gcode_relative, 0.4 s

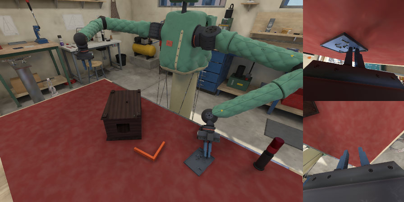R 676 -434 1042, 0 0 -100, 71 -71 -1, 30. L 599 544 780, 62 35 -71, -49 87 0, 8. Base. Camera 1141 603 1434, -63 -53 -56, -65 76 1

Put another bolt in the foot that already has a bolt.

T1 G91 G1 X-0.3 Y0.0 Z0.2
T2 G91 G1 X-0.3 Y-0.2 Z-1.2 A0.0 B0.0 C0.0 S0.0
